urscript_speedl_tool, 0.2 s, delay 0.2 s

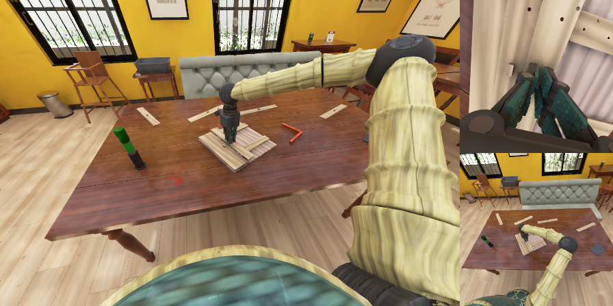R 2 490 626, 1 100 0, 77 -1 64, 7. Base. Camera 548, 0 69 72, 100 0 0

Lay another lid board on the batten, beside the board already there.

speedl(in_tool([0.003, -0.002, 0.022, 0.00, 0.00, 0.00]), a=5)
rq_move(254)
set_base([0.000, 0.000, 0.00])
